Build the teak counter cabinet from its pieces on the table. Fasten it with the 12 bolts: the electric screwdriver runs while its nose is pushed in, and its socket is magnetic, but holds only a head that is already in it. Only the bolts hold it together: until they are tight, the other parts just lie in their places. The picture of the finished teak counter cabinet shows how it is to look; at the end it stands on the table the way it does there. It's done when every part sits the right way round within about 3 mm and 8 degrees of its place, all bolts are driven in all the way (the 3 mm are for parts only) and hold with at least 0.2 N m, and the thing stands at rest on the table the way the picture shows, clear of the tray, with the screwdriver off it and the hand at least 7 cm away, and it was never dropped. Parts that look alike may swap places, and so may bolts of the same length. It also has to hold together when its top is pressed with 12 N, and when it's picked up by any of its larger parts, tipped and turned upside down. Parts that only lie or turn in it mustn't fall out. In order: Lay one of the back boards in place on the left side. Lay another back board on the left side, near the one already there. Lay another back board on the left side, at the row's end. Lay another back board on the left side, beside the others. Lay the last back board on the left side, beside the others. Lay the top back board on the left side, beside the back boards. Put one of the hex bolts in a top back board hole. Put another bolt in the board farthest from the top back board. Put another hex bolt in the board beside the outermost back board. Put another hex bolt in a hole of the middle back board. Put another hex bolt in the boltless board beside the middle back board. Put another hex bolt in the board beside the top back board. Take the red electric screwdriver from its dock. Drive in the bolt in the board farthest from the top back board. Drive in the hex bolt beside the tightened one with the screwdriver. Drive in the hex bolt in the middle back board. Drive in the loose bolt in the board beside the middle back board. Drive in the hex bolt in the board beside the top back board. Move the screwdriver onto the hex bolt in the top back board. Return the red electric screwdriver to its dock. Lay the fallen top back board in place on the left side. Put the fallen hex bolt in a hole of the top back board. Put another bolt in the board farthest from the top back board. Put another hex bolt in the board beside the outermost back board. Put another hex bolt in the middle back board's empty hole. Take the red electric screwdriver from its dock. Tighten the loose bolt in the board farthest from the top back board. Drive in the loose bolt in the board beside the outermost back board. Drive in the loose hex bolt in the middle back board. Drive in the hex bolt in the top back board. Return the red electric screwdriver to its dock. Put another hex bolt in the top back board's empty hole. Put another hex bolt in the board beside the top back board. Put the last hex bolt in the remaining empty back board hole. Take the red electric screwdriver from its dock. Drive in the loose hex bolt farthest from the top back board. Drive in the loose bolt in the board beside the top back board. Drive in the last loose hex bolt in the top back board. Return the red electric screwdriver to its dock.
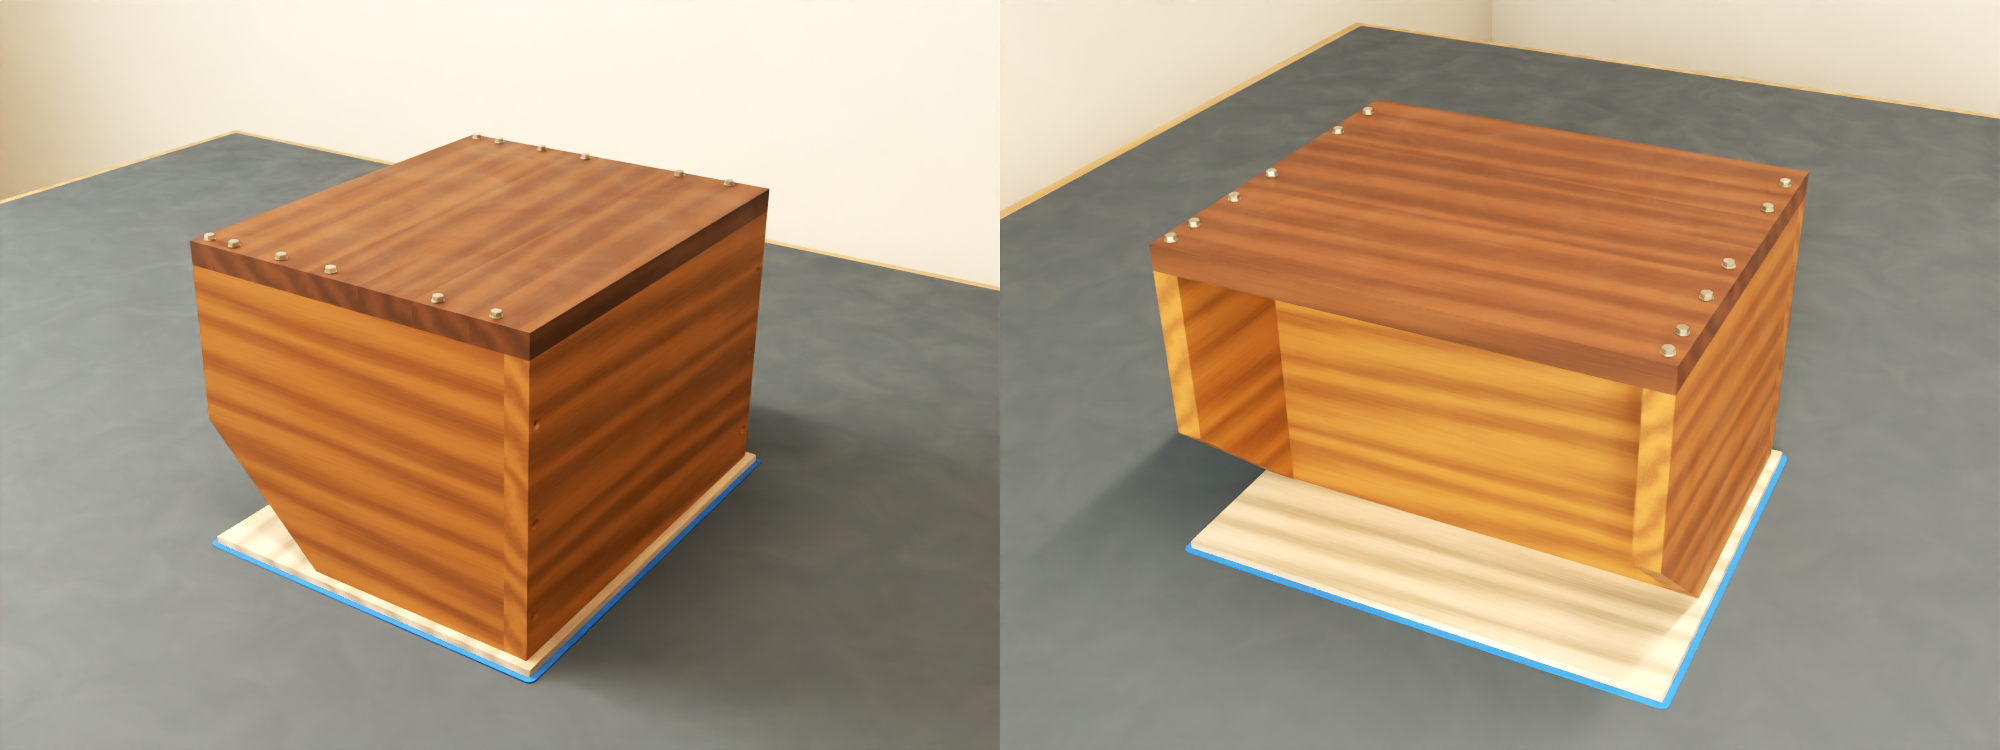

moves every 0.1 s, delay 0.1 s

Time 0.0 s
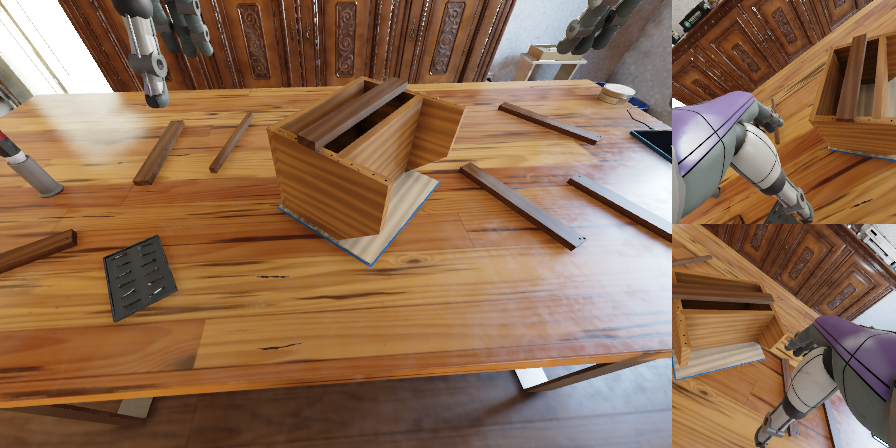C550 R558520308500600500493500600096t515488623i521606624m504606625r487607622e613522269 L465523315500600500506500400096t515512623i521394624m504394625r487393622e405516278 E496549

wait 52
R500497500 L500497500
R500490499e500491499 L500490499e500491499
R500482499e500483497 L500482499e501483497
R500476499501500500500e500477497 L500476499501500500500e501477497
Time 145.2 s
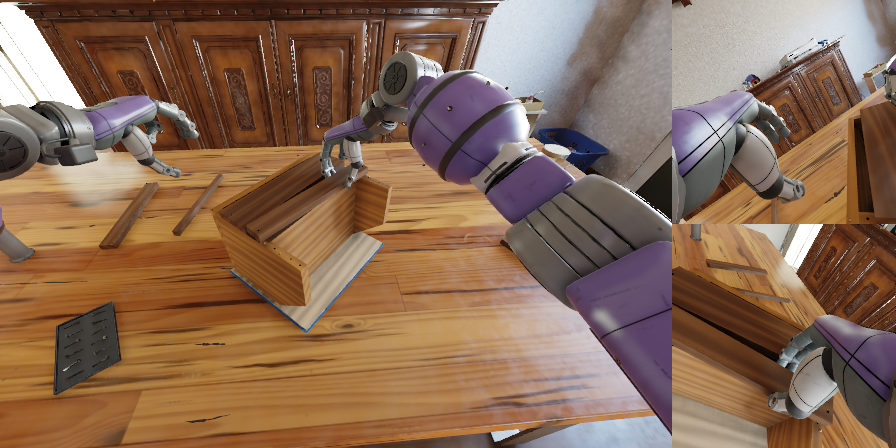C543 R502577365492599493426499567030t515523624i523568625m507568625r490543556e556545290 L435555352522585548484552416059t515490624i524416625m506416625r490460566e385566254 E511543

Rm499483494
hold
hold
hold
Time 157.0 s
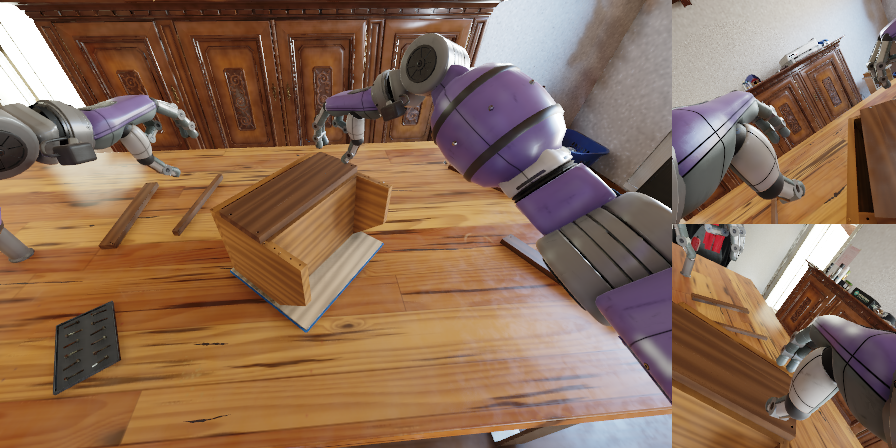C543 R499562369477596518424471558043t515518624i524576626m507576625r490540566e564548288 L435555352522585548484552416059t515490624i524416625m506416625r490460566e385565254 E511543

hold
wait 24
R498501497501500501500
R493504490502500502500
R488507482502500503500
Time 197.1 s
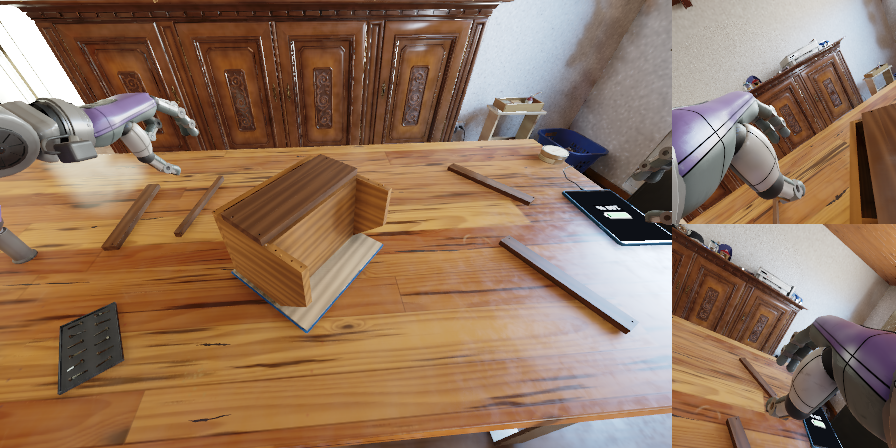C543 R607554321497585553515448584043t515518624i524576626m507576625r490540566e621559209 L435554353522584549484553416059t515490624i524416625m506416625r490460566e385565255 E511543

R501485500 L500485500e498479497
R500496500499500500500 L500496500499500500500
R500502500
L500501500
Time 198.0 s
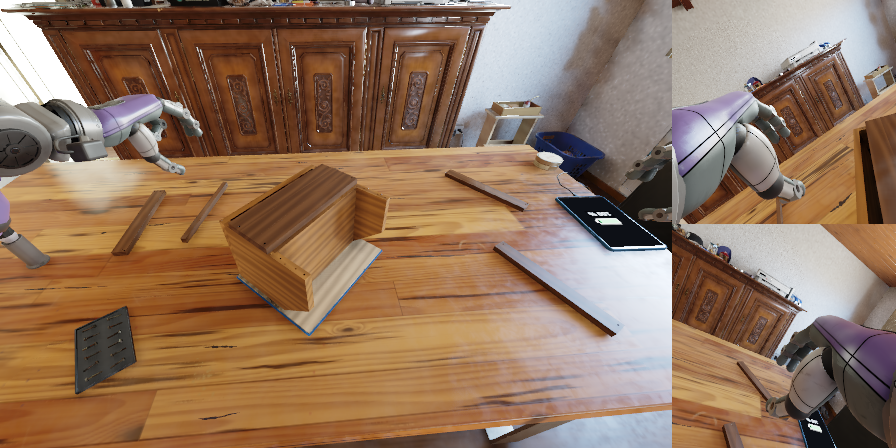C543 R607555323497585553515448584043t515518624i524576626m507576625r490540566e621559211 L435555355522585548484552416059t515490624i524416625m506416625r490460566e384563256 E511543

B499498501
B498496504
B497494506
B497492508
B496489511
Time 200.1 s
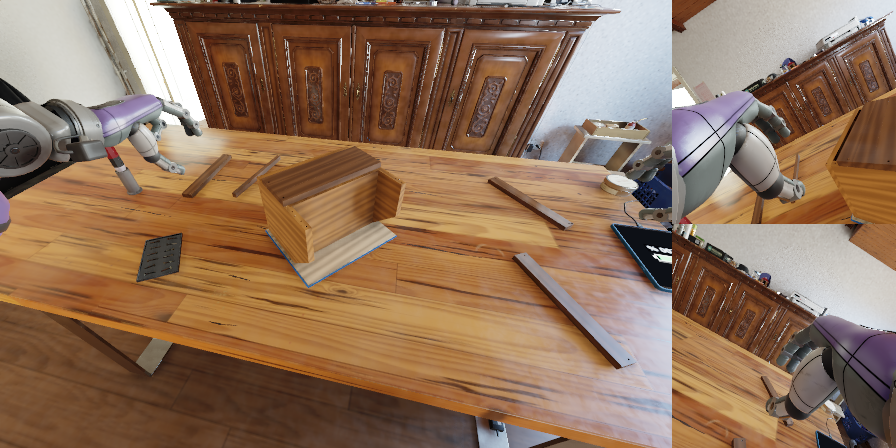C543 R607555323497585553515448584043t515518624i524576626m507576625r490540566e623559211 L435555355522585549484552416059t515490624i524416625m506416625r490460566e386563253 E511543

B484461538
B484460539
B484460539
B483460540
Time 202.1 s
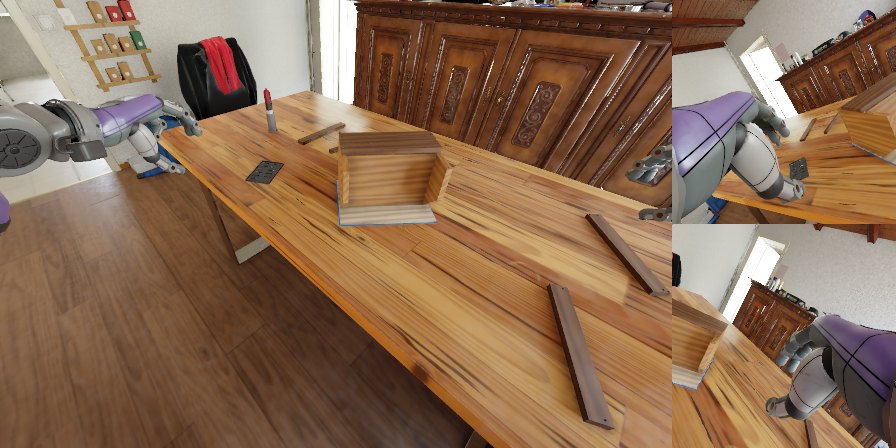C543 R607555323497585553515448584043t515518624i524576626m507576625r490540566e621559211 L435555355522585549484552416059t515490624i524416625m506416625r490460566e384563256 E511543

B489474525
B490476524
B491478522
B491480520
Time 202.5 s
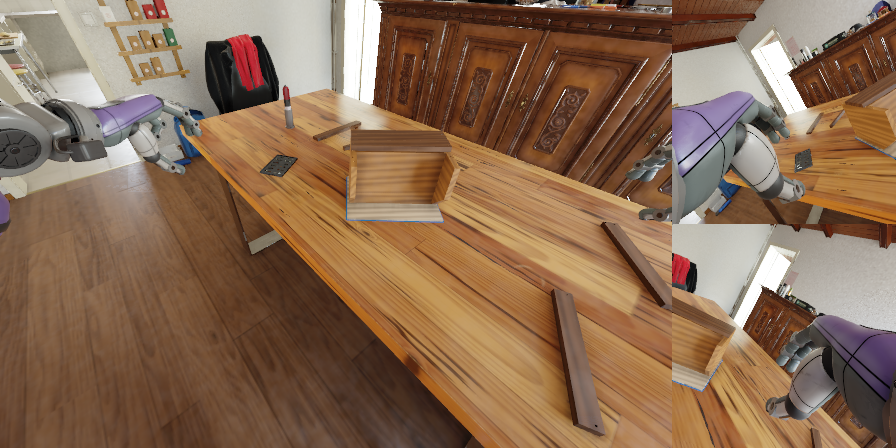C543 R607555323497585553515448584043t515518624i524576626m507576625r490540566e620559211 L435555355522585549484552416059t515490624i524416625m506416625r490460566e384563256 E511543

B492482518
B493484516
B494486513
B495489511
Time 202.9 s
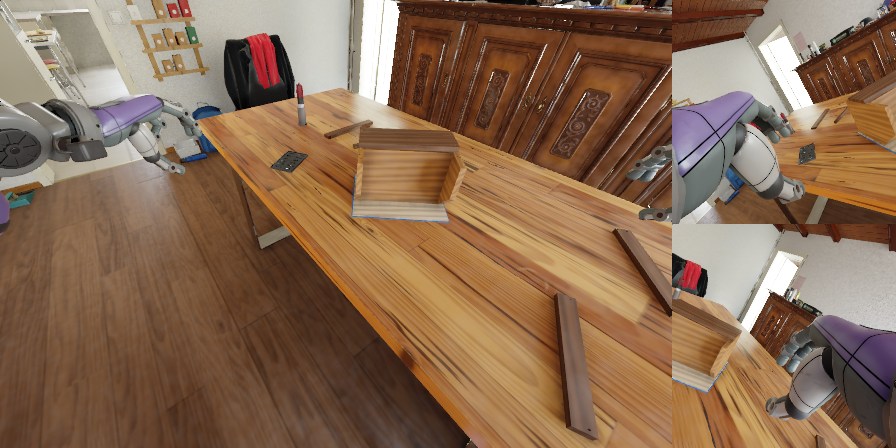C543 R607555323497585553515448584043t515518624i524576626m507576625r490540566e621559211 L435555355522585549484552416059t515490624i524416625m506416625r490460566e384563256 E511543

B496491509
B497493507
B498496504
hold
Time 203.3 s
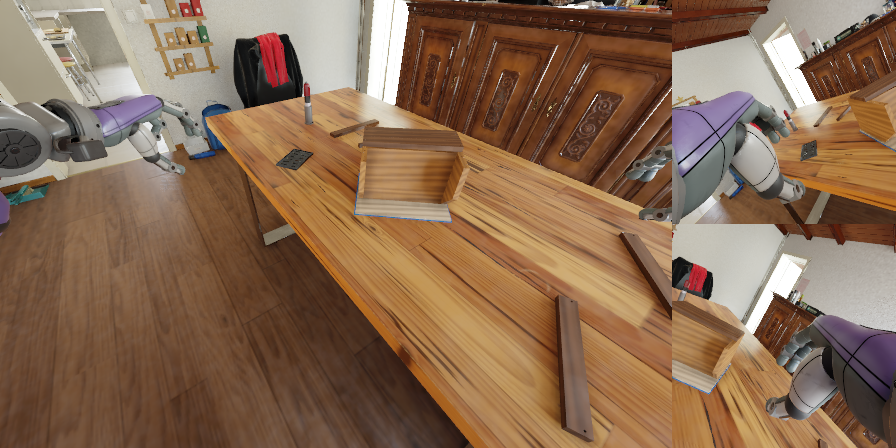C543 R607555323497585553515448584043t515518624i524576626m507576625r490540566e621559211 L435555355522585549484552416059t515490624i524416625m506416625r490460566e384563256 E511543

hold
hold
hold
hold
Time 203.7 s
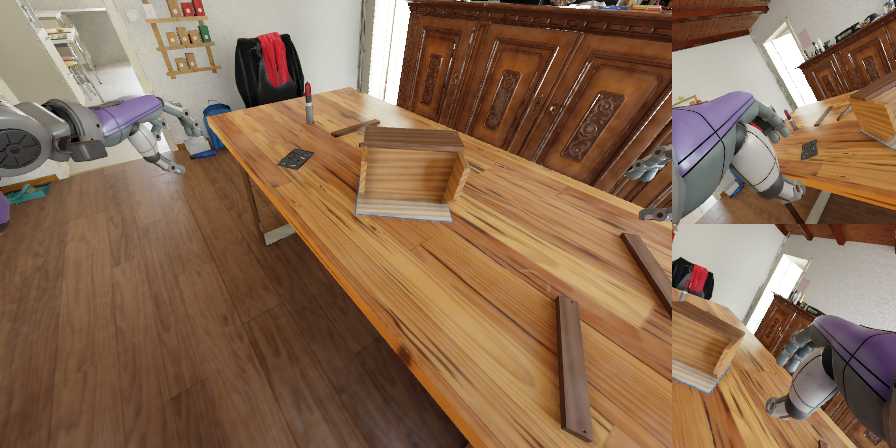C543 R607555323497585553515448584043t515518624i524576626m507576625r490540566e621559211 L435555355522585548484552416059t515490624i524416625m506416625r490460566e384563256 E511543

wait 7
E494501
E475502
E444504
E411506
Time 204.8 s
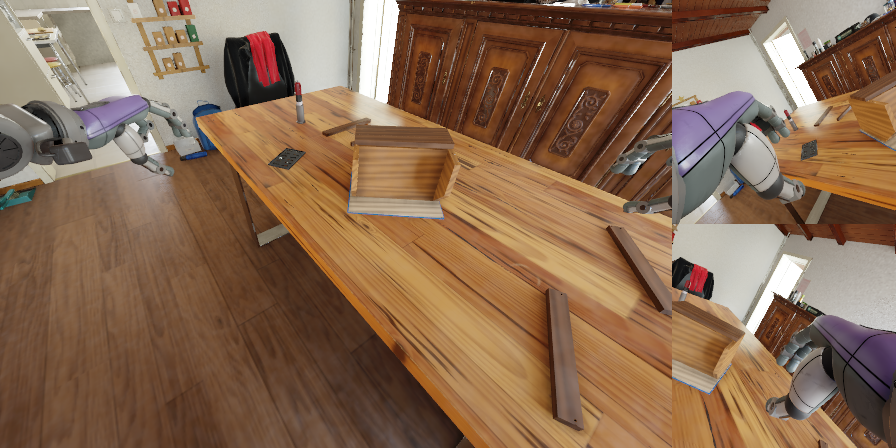C544 R602555329494585553510448585043t515518624i524576626m507576625r490540566e621559218 L428555351519585550489552415059t515490624i524416625m506416625r490460566e383563249 E507543

E381507
E362509
E356509
E363509
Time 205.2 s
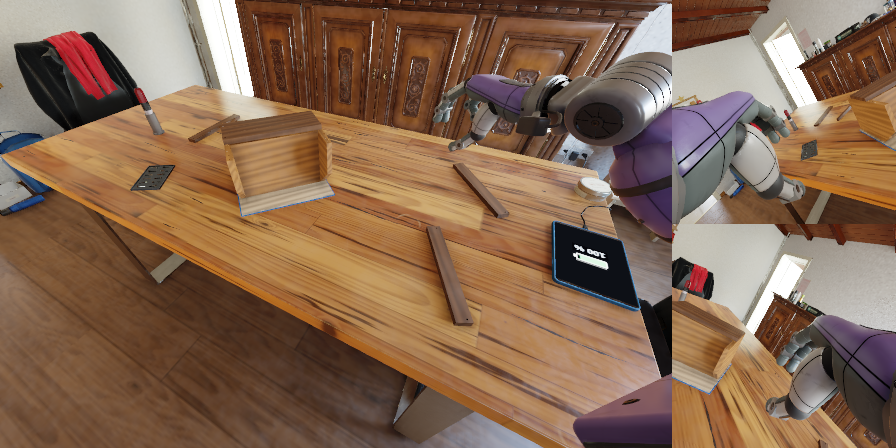C546 R540554366469585543468448579043t515518624i524576626m507576625r490540566e611559279 L377555300493585553532552421059t515490624i524416625m506416625r490460566e388562189 E478545

E382507
E411506
E446503
hold
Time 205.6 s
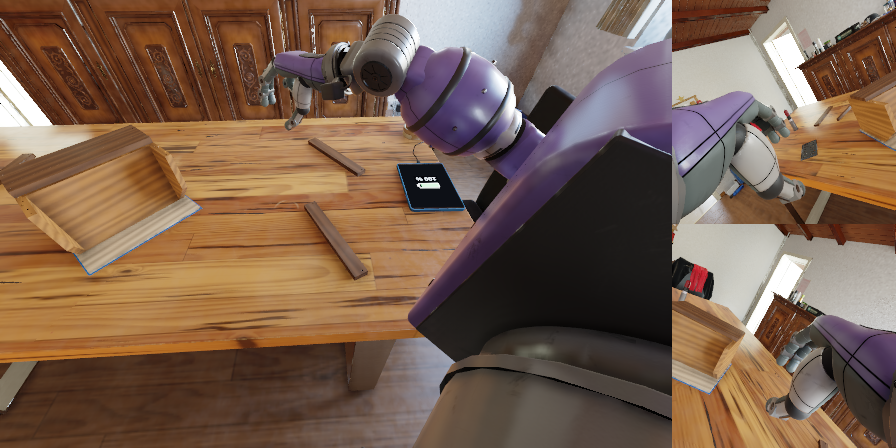C547 R470554368453585524434448554043t515518624i524576626m507576625r490540566e574558325 L358554234469585543566552445059t515490624i524416625m506416625r490460566e420562141 E450547

hold
hold
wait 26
R500501500t500498500i500502500m500502500
R498506497501498497500t500492500i500508500m500508500
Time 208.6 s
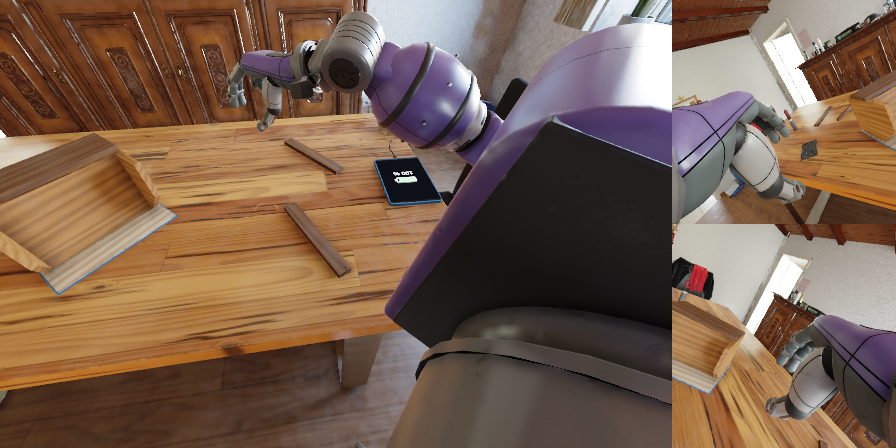C547 R462554366451585521431448551043t515518624i524576626m507576625r490540566e569558329 L358554226466585541569552449059t515490624i524416625m506416625r490460566e425562137 E447547

R496514494503495494500t500491500i500508500m500509500
R493524490506491491500i500506500
R491533487507487487500
R493538484508485484500
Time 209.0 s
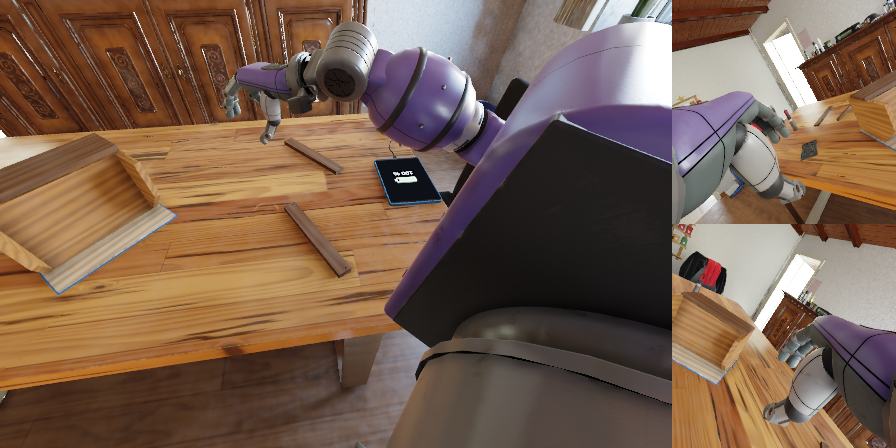C547 R461560364457588522423452543059t515510624i524584626m507584625r490540566e569556330 L358554226466585541569552449059t515490624i524416625m506416625r490460566e425562137 E447547

R495542483508483483500
R499542483507483483500
R503539485505484484500
R507540485504483484500
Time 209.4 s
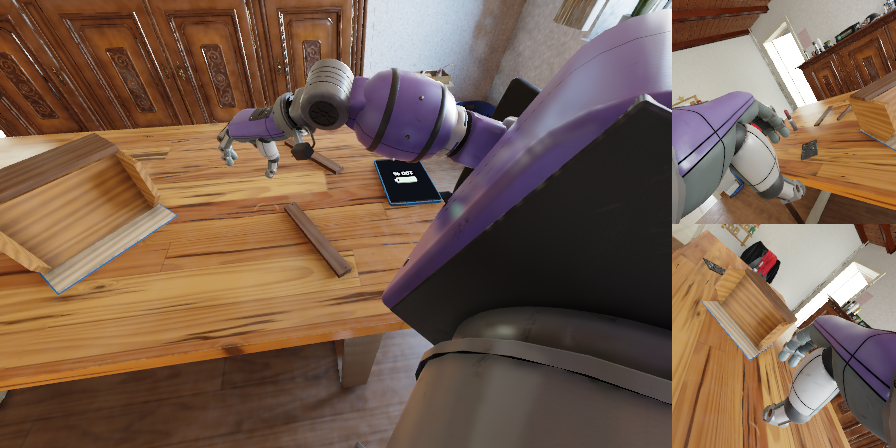C547 R459578357474594524406470517061t515509624i524584626m507585625r490540566e567555331 L358554226466585541569552449059t515490624i524416625m506416625r490460566e425562137 E447547

R512542486503482484500
R518542488502481485500
R522539490500481486500
R526536493497481488500
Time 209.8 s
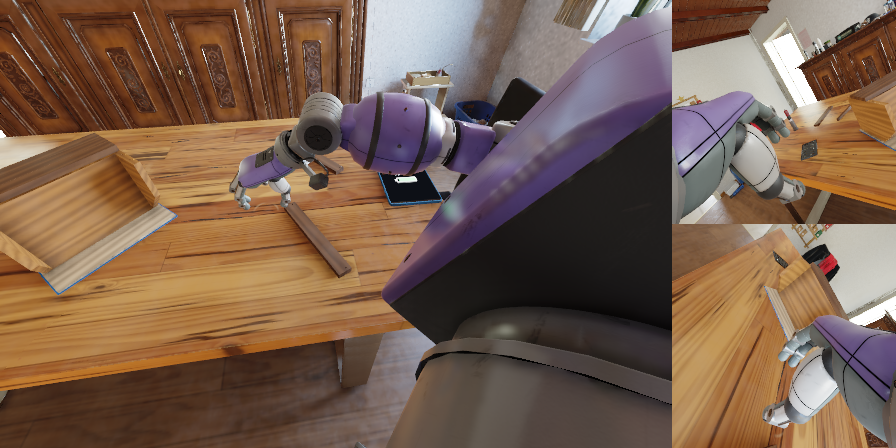C547 R465596351490596525401493489061t515509624i524584626m507585625r490540566e566555331 L358554226466585541569552449059t515490624i524416625m506416625r490460566e425562137 E447547

R529534495495482490500
R534532498493483493500
R537529501491484495500
R537525504490486497500
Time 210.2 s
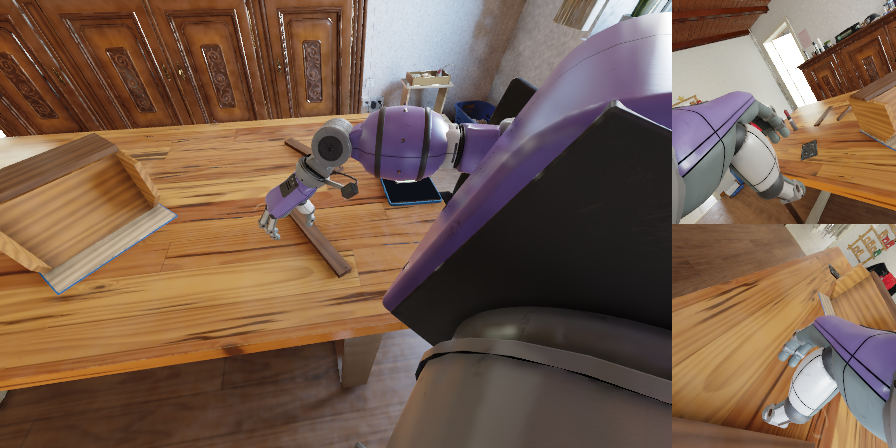C547 R478612348499599517407506463061t515509624i524584626m507585625r490540566e570552331 L358554226466585541568552449059t515490624i524416625m506416625r490460566e425562137 E447547

R535522504490487498500
R529517504492490500500
R519510503494494501500
R511505501
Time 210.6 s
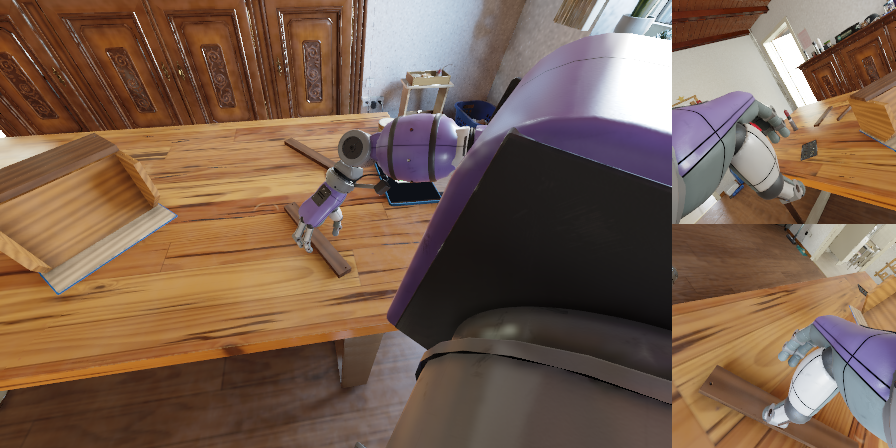C547 R493621349499600503416501445061t515509624i524584626m507585625r490540566e572551329 L358554226466585541568552449059t515490624i524416625m506416625r490460566e425562137 E447547

hold
R500500500500500499500
hold
hold
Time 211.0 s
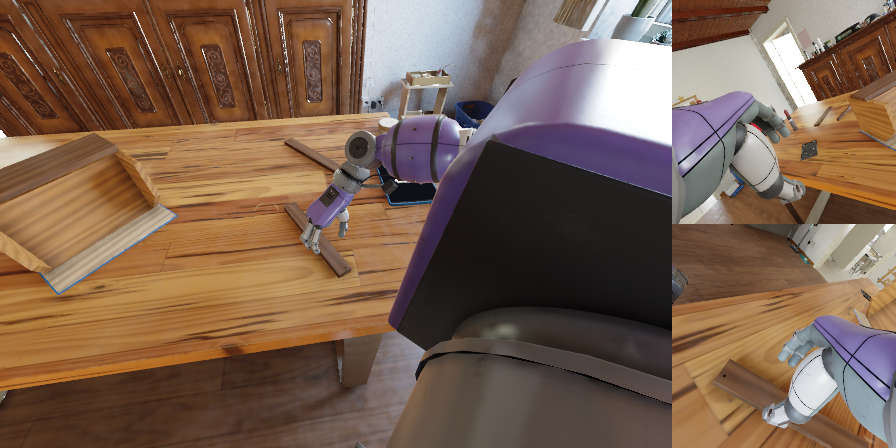C547 R496623349499600500418500443061t515509624i524584626m507585625r490540566e573552329 L358554226466585541569552449059t515490624i524416625m506416625r490460566e425562137 E447547

hold
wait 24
R500501500
R501504500
R501508500
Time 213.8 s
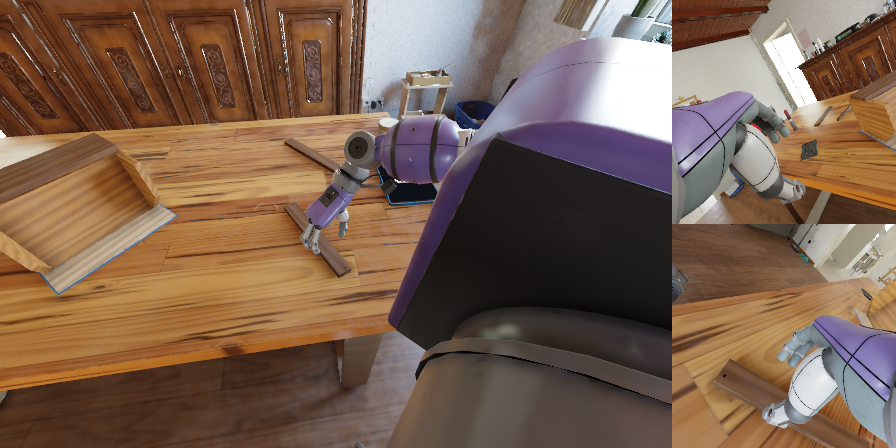C547 R496623349500600500418500443061t515509624i524584626m507585625r490540566e573552329 L358554226466585541568552449059t515490624i524416625m506416625r490460566e425562137 E447547

R501513501
R501517501
R502518501
R501517500
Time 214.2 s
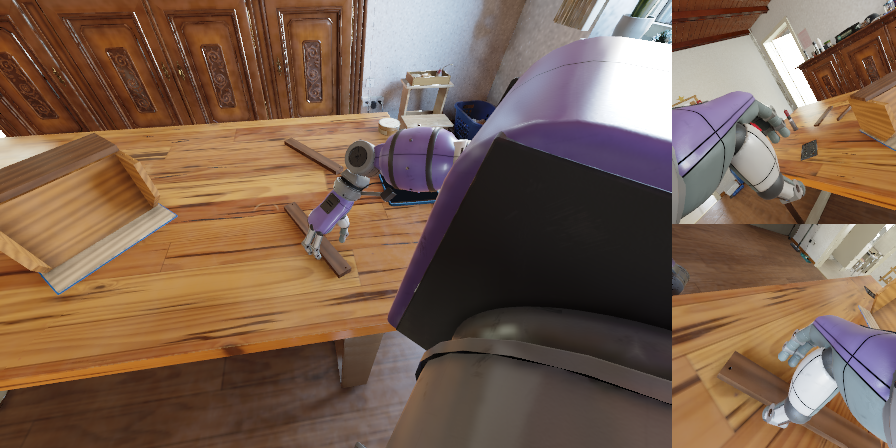C547 R496629350500600500418500443061t515509624i524584626m507585625r490540566e572556328 L358554226466585541569552449059t515490624i524416625m506416625r490460566e425562137 E447547

R500513500
R500510500
R500506500
R500504500
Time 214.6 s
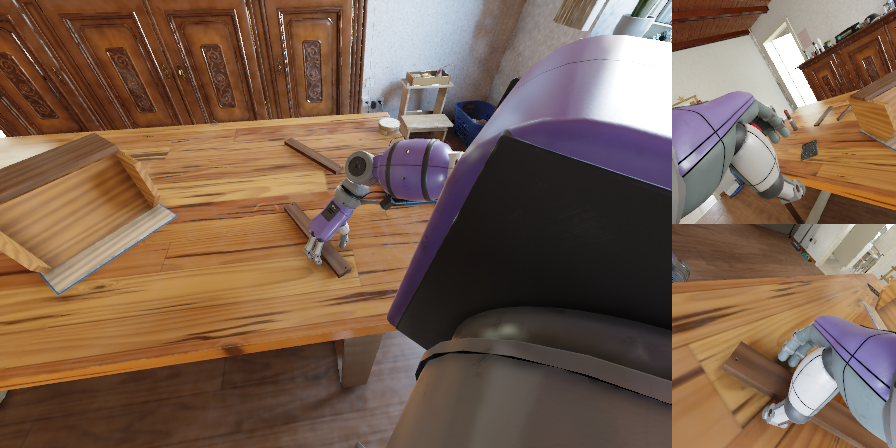C547 R497634350500600500418500443061t515509624i524584626m507585625r490540566e571560327 L358554226466585541569552449059t515490624i524416625m506416625r490460566e425562137 E447547

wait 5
Rt500503500i500499500m500499500
Rt500507500i500495500m500495500
hold
Rt500505500i500495500m500495500
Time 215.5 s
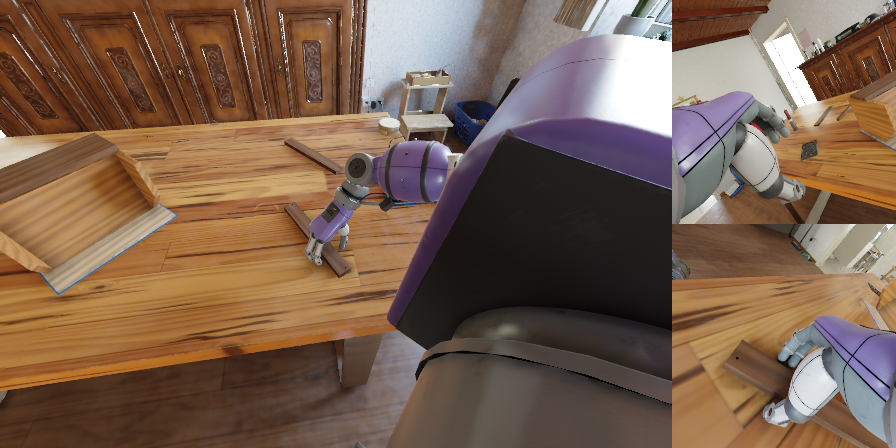C547 R497635350500600500418500443057t515512624i524583626m507584625r490540566e570561327 L358554226466585541569552449059t515490624i524416625m506416625r490460566e425562137 E447547

Rt500504500i500495500m500495500
Ri500495500m500495500
Rt500503500i500494500m500495500
Rt500504500i500494500m500495500
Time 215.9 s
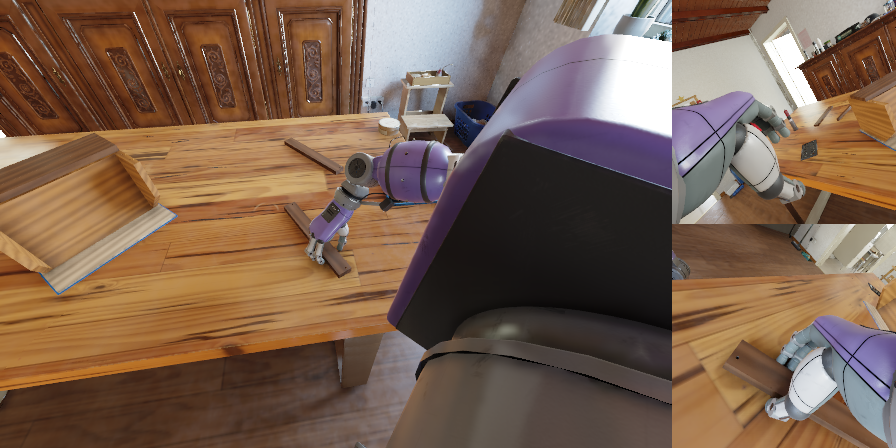C547 R497635350500600500418500443044t515517624i524576626m507577625r490540566e570561327 L358554226466585541569552449059t515490624i524416625m506416625r490460566e425562137 E447547

Ri500494500m500495500
Rt500504500i500499500m500495500
Rt500504500m500495500
Rt500501500i500497500m500499500
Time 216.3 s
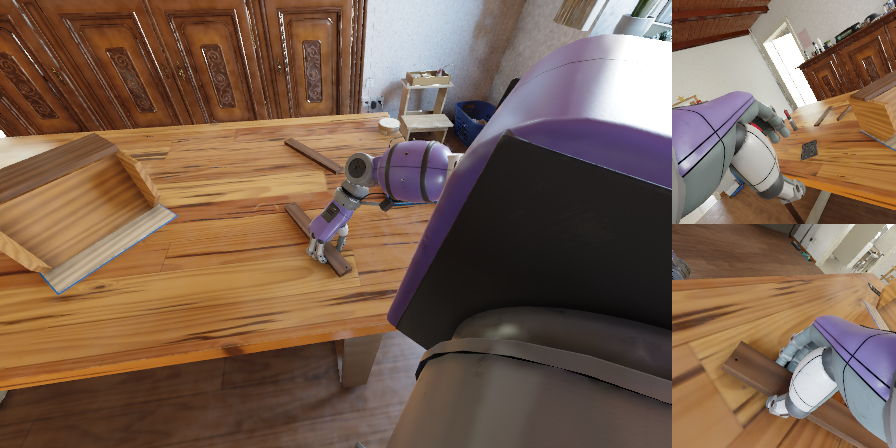C547 R497635350500600500418500443035t515521625i524572626m507570626r490540566e570561327 L358554226466585541568552449059t515490624i524416625m506416625r490460566e425562137 E447547

Rt501516496i499490498m499492497r500500499
Rt503529490i498483495m499486494r500500497
Rt504537486i497481494m499482492
Rr500500497
R500500500t504536486i498480494m499481493r500500497
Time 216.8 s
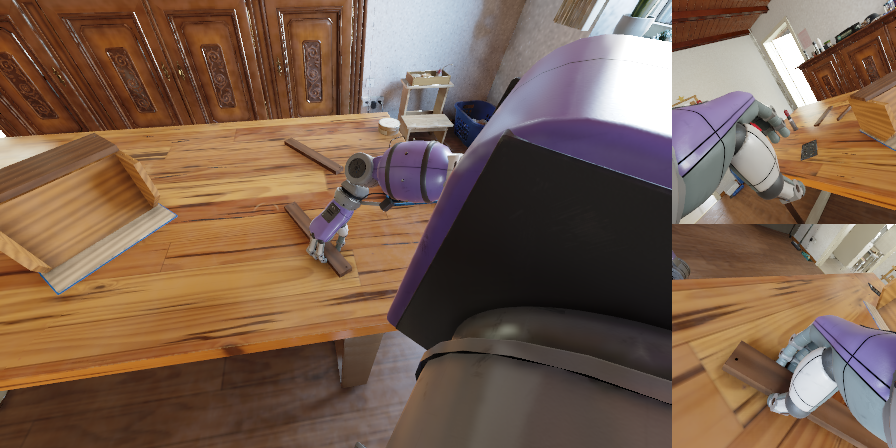C547 R497635350500600500418500443030t515524624i523569625m506569625r490540563e570561327 L358554226466585541568552449059t515490624i524416625m506416625r490460566e425562137 E447547

hold
Rr500500497
Rr500501497
hold
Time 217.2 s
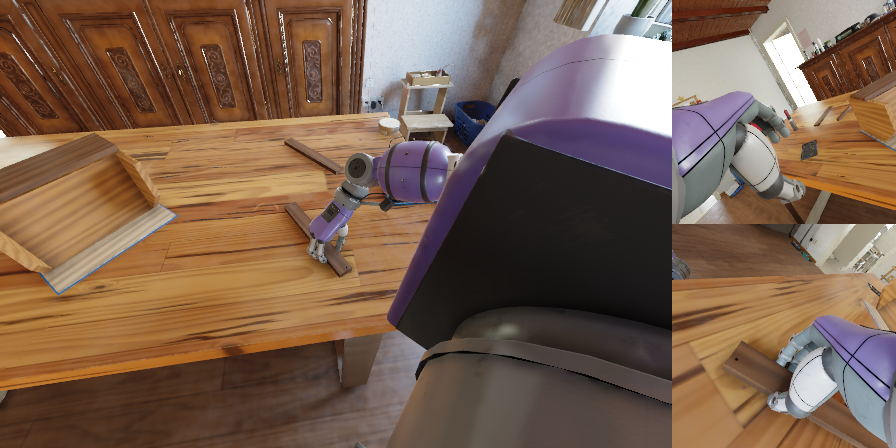C547 R497635350500600500418500443030t515524624i524569625m505569625r490541560e570561327 L358554226466585541568552449059t515490624i524416625m506416625r490460566e425562137 E447547

Rr500501498
Rr500501498
hold
Rr500501499
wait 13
Ri497479493
Rt503536486
hold
hold
R500498500
R500495500
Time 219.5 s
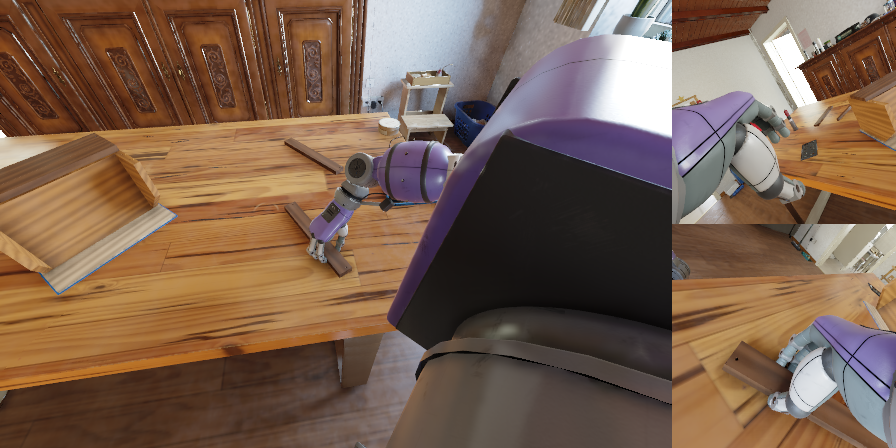C547 R497635350500600500418500443030t515524624i524569625m505569625r490543556e570561327 L358554226466585541568552449059t515490624i524416625m506416625r490460566e425562137 E447547

R500488500
R500479500m500482492
R497472497499500501500
R491471493498501503500
